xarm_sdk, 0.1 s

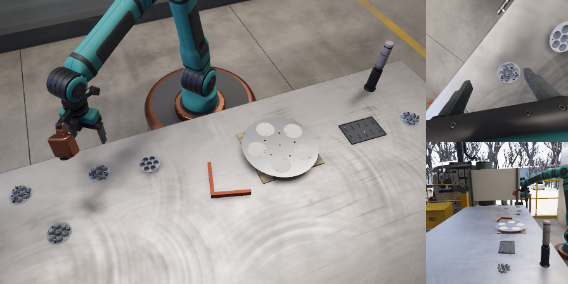R 632 -329 132, 0 0 -100, 22 98 0, 93. Base. Camera 1384 87 1046, -63 -1 -78, -2 100 0
arm.set_servo_cartesian([631.8, -328.6, 131.9, -179.8, -0.1, 167.3])
arm.set_gripper_position(719)
base.move(0.0, 0.0, 0.0)

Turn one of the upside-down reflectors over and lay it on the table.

arm.set_servo_cartesian([671.6, -315.8, 92.3, -180.0, 0.3, 164.8])
arm.set_gripper_position(695)
base.move(0.1, -0.1, 0.0)
